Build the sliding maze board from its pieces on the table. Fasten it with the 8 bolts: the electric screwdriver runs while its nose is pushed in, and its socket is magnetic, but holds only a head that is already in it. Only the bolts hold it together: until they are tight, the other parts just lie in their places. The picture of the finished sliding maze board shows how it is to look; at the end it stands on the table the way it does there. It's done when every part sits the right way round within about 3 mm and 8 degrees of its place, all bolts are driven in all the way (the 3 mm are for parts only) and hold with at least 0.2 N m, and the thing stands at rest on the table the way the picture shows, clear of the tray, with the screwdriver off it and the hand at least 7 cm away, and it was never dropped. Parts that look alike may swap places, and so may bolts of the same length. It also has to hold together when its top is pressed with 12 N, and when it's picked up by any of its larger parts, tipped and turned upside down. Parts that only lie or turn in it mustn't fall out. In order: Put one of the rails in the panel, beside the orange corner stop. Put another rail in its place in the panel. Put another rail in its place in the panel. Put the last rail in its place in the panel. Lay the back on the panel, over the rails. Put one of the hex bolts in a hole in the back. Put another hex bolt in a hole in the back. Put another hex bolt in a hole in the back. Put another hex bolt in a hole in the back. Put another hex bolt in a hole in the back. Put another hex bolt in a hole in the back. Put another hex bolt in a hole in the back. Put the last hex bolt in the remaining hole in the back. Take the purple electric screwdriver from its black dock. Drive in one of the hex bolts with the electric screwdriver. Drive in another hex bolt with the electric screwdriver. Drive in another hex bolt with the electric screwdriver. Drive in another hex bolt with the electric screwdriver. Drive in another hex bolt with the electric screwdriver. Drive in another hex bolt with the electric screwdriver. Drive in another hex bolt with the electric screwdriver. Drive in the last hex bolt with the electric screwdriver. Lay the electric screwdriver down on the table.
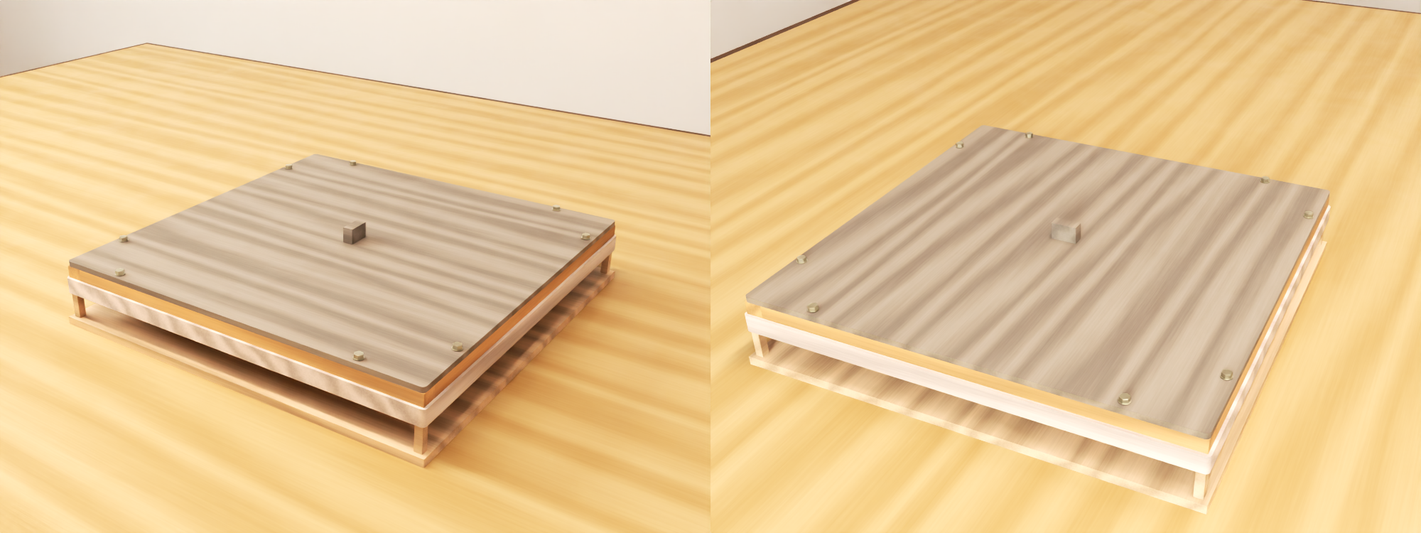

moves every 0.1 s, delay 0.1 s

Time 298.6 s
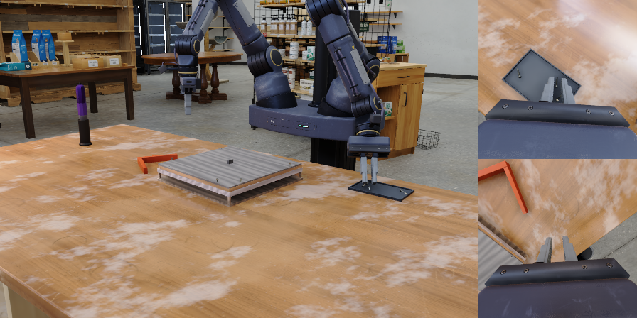C516 R453578654497600498482502598021e480466708 L588606550493579439401500511013e560490599

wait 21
L500501500
L500504501499501500500
L500505501
L501505501500500500500
L501504500
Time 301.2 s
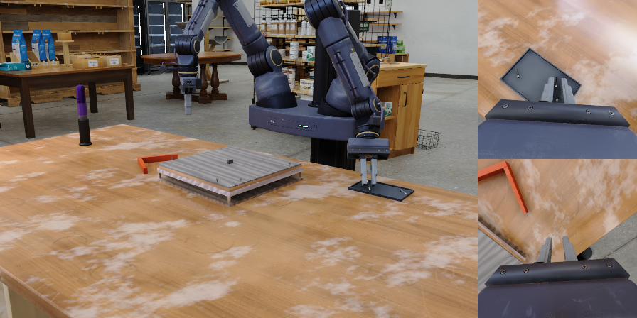C516 R453578654497600498482502598021e480466708 L588608550493579439401500512013e559493598

L500503500
hold
hold
L500501501500500500487
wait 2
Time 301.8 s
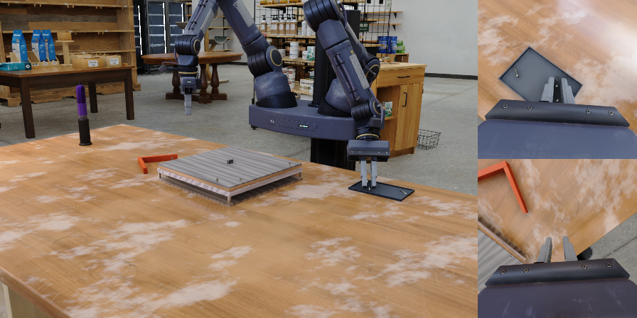C516 R453578654497600498482502598021e480466708 L588609550493579439401500511013e558493598

hold
hold
hold
L501500500
L501493501
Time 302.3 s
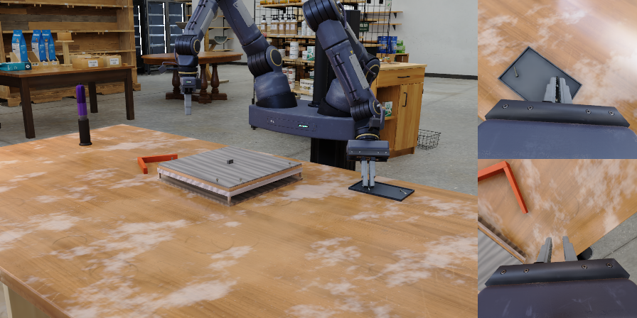C516 R453578654497600498482502598021e480466708 L587609550493579439401500512006e558493598

L501482501
L498470503504500501500
L493464506508499503500
L482464512513497504500
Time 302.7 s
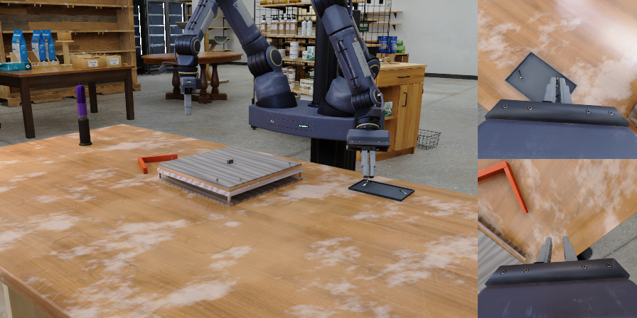C516 R453577654497600498482502598021e480466708 L586598551491582443401497511006e569478605

L469469520516496505500
L463477526517496505500
L463488528517496505500
L462495529518496505500e538499494
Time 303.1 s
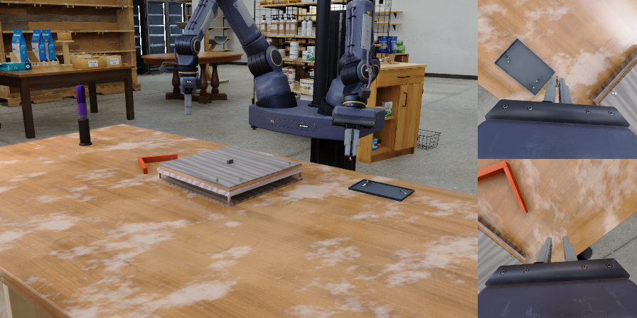C516 R454577654497600498482502598021e480466708 L571588561488593464401488503006e594464614

L462499529519496504500
L463501530519496504500
L465501530519496504500
L466500528519496504500
